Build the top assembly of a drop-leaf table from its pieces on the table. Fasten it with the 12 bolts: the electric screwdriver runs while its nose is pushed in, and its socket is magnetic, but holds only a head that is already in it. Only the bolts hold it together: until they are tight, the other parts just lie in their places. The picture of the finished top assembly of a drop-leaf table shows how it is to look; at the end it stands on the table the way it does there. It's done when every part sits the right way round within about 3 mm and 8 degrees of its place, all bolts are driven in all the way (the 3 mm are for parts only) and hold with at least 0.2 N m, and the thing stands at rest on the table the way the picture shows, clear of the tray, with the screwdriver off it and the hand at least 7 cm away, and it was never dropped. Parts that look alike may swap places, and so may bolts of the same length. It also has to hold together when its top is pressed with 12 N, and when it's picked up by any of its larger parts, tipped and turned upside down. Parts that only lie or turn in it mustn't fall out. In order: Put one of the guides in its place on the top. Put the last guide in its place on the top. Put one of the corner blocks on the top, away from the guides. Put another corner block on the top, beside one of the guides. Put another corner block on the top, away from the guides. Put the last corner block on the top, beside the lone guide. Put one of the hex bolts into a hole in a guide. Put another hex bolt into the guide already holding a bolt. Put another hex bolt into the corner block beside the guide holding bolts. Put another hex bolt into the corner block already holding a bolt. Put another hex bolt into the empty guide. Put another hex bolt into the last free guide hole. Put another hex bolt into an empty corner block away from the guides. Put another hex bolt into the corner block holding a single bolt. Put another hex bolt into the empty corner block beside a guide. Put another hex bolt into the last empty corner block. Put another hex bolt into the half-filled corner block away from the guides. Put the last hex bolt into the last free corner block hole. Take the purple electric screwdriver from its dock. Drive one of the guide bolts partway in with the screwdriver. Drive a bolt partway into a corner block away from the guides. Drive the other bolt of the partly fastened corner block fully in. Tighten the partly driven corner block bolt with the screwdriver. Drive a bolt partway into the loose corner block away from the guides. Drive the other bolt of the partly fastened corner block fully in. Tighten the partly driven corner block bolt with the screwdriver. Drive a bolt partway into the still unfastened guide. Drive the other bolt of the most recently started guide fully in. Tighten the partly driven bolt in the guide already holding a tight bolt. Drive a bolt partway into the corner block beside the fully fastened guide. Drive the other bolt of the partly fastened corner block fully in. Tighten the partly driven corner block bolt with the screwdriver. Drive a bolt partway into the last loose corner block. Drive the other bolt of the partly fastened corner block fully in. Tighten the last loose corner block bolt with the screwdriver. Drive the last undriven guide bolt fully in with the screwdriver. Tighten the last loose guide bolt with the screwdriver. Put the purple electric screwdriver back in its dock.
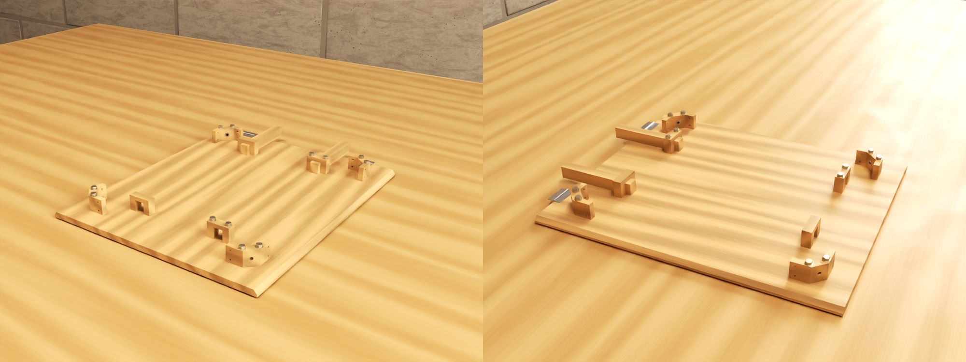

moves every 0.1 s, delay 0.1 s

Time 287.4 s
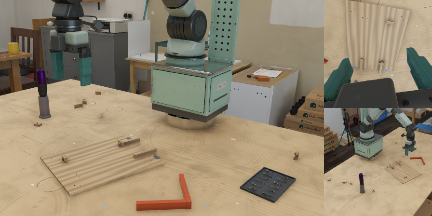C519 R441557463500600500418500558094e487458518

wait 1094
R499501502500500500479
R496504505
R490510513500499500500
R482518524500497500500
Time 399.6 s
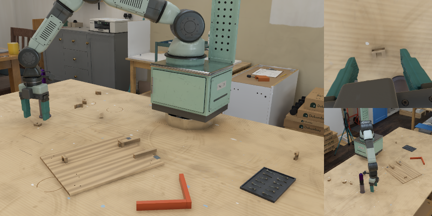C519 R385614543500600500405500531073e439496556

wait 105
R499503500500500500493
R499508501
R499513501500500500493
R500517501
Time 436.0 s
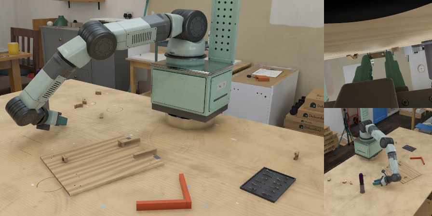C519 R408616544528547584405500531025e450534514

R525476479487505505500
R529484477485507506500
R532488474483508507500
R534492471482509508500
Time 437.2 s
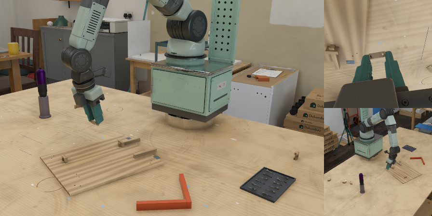C519 R449603509515597521420499560025e472473514

R541501465481509516500
R540502465482509516500
R539503467484509516500
R536504469485509515500
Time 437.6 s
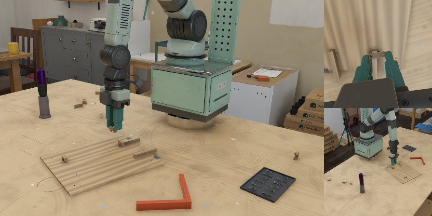C519 R466604495494600494429500571025e483466512

R533505472487507515500
R529506475488507514500
R525508479490506512500
R518509484493505509500
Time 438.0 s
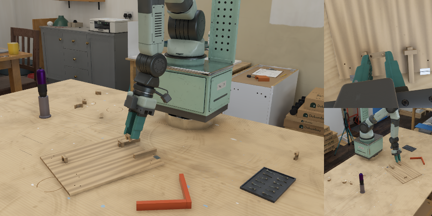C519 R480606483472593478438500579025e498469500

R512508490496503506500
R505506496498501503500
hold
hold
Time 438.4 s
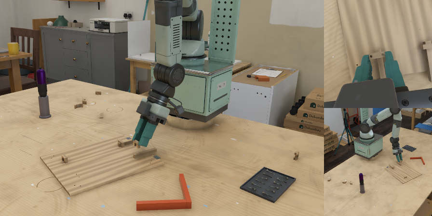C519 R485609478462589473442500582025e506475492

hold
R500500500
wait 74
R500503501499500500500
R500506502499499500500
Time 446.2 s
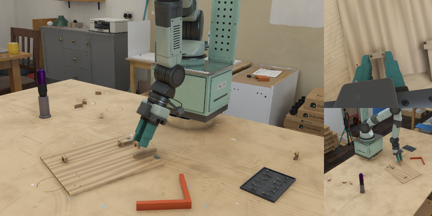C519 R485609478462589473442500581025e506475492

R500509503499499500500
R500510502
R500508501
R500505500
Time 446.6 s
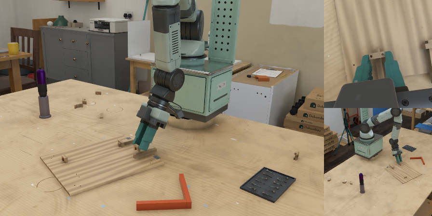C519 R485613479462588472441501581025e504479491

R500503500
R500502499
hold
hold
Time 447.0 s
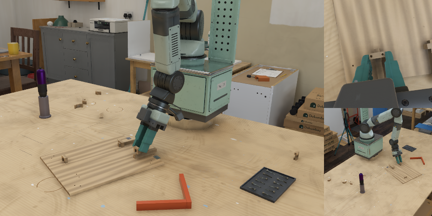C519 R485614479462588472441501581025e503481490

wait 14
R500501500
hold
R500501500
R500501500
R500502500
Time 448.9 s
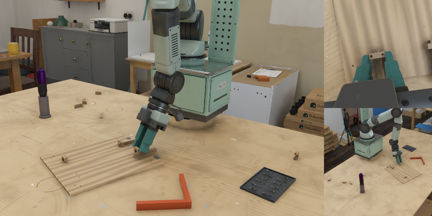C519 R485614479462588472441501581025e503481489

hold
R500501500
R500501500
hold
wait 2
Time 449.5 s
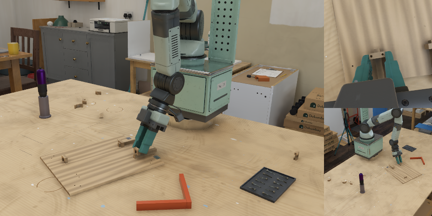C519 R485615479462588472441501581025e503482489

hold
hold
hold
hold
Re504501498
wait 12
R501502500
R501501500
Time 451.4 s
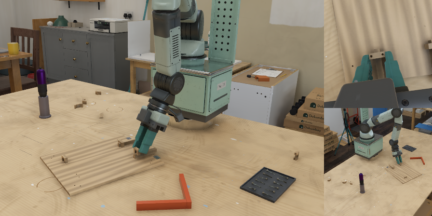C519 R485615479462588472441501581025e504482489

hold
hold
hold
hold
R500501499
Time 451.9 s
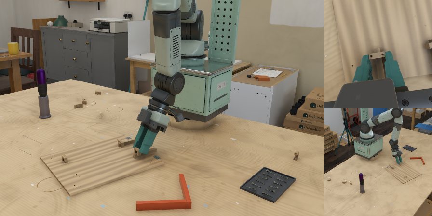C519 R486615479462588472441501581025e504482489

hold
R500501500
R500501500
hold
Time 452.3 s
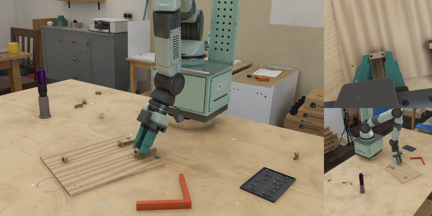C519 R486615479462588472441501581025e504482488

R500501500
hold
hold
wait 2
Re506500499
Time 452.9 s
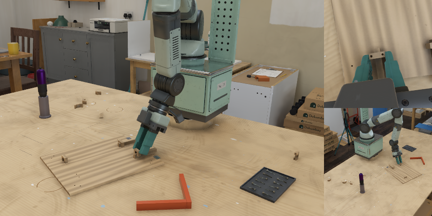C519 R486616479462588472441501581025e504483488

hold
hold
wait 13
R500501500
hold
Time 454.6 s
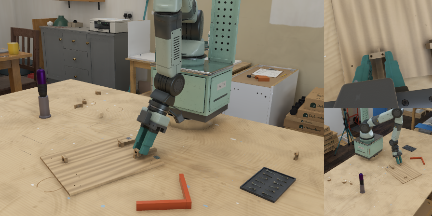C519 R486616479462588472441501581025e505483488

R500501500
R500501499
hold
R500501500
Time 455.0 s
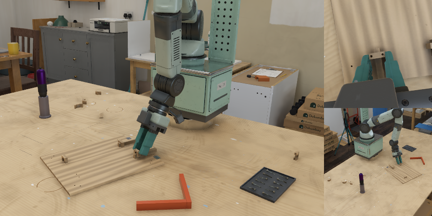C519 R486616479462588472441501581025e505483488

hold
hold
hold
R500501500
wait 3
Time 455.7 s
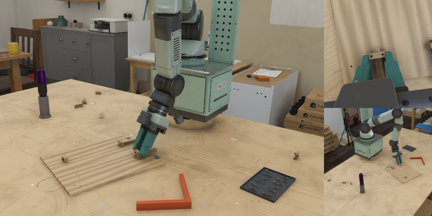C519 R486617479462588472441501581025e505484487

hold
R500501500
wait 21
Re507501498
hold
hold
hold
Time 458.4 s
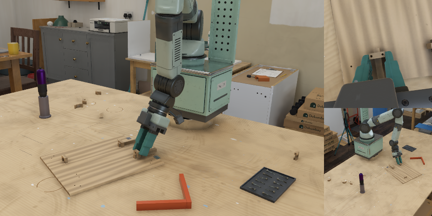C519 R486617479462588472441501581025e507484487

hold
hold
hold
R500501500
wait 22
R500500500502500498500
R500500500504500495500
R500500500501500498500
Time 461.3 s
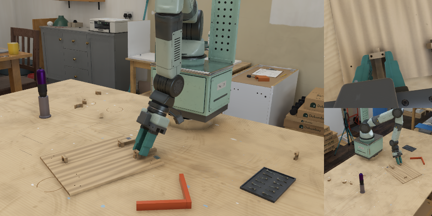C519 R486617479464589473441500581025e507484487

R500500500494500507500
R500500500495500506500
R500499500503500496500
R500499500504500495500
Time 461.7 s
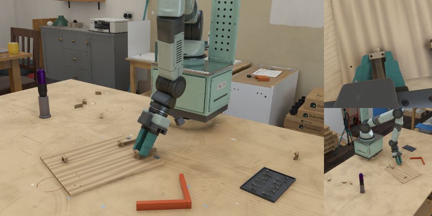C519 R486617479461587471441501581025e508485486

R499499499497500505500
R500500500496499506500
R500499500503500496500
R500499500503500495500
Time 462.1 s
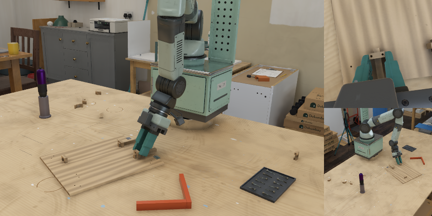C519 R485617479461587471441501581025e508485486

R500499499497500504500
R501500500496500505500
R500499500503500496500
R500499500503500495500
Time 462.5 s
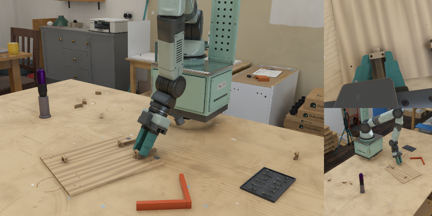C519 R486617479461587471441501581025e508485486

R499500500497500504500
R500500501497500505500
R500499500503500496500
R500499500503500495500
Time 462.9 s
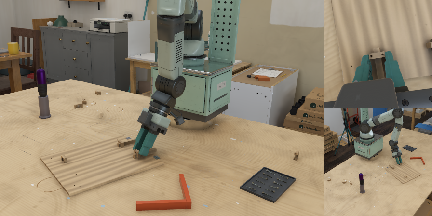C519 R486617479461587471441501581025e508485486

R500499500497500504500
R501500501497500505500
R500499500503500496500
R499498499505500493500
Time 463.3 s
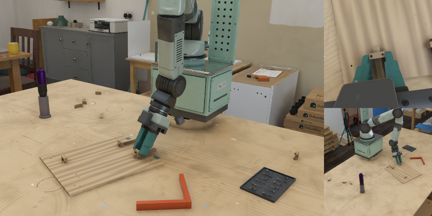C519 R486616479461587471441501581025e508484486

R500499500501500499500
R501500500498500504500
hold
R499500500499499501500
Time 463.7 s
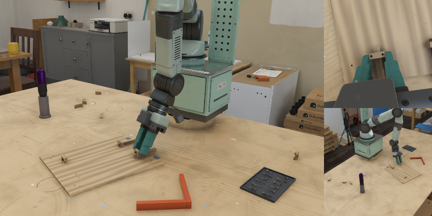C519 R486616479462588473442500581025e507483488

hold
R500500500
hold
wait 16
R500496500
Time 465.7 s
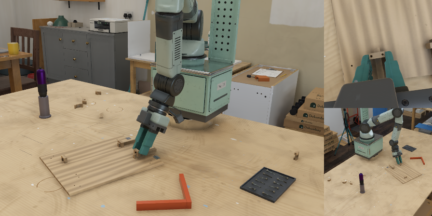C519 R485616479462588472441501581025e507483487

R500491500
R493482495
R481475486
R468475477
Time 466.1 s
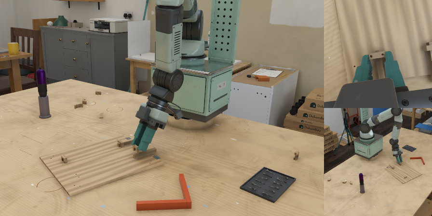C519 R484611478462588472441501581025e508479489

R461483471
R457492469
R454497467
R454501467
